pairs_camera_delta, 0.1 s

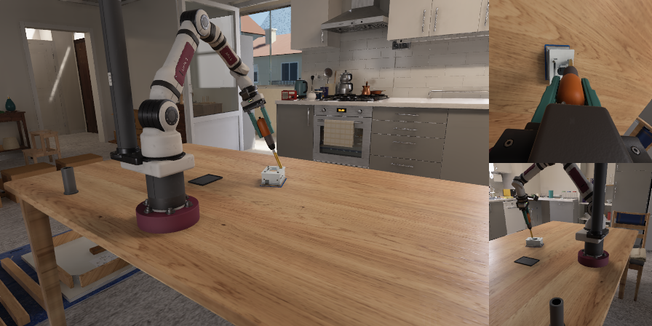R 79 -112 1191, 40 91 9, 86 -34 -37, 34. Camera 372, -3 -97 -25

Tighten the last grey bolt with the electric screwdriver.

position x=-2 y=-2 z=-1 rotation rx=+0.0 ry=-0.1 rz=+0.2 grip=-10
